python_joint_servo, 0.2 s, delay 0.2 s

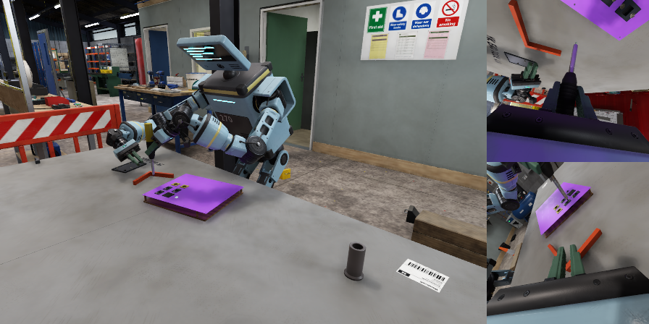R joints 87 24 -51 53 -63 80 -61, 615 -105 78, -14 89 -43, 92 -4 -39, 10. L joints 84 23 -34 90 64 -79 -17, 646 89 181, 38 -61 -69, 85 53 0, 30. Torso joints 370. Base. Camera 1184 1174 523, -66 -68 -32, -71 70 0
right.servo_j([1.523, 0.421, -0.893, 0.923, -1.098, 1.405, -1.061])
right.gripper.move(0.010)
left.servo_j([1.463, 0.395, -0.601, 1.566, 1.120, -1.372, -0.297])
left.gripper.move(0.030)
torso.move(0.370)
base.move(0.000, 0.000, 0.000)

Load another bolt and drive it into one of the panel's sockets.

right.servo_j([1.605, 0.506, -1.025, 1.017, -1.174, 1.419, -0.489])
right.gripper.move(0.013)
left.servo_j([1.413, 0.513, -0.525, 1.558, 1.101, -1.338, -0.275])
left.gripper.move(0.000)
